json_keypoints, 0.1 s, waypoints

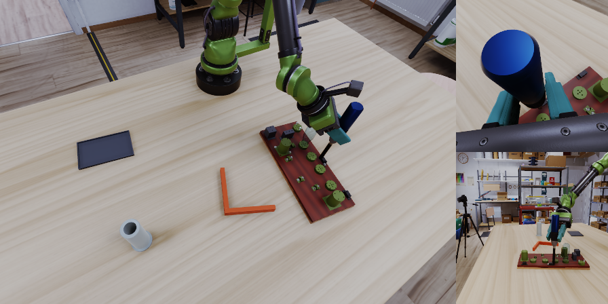R 465 92 141, 47 60 -64, 79 -61 0, 37. Camera 622 -380 588, -45 34 -83, 52 85 7
{"arm": {"points": [408.2, 19.0, 217.9, 442.2, 108.9, 140.7, 487.0, 74.3, 140.8]}}

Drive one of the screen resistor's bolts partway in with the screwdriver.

{"arm": {"points": [407.6, 19.7, 216.0, 456.6, 98.0, 138.8, 472.8, 85.3, 138.9]}}
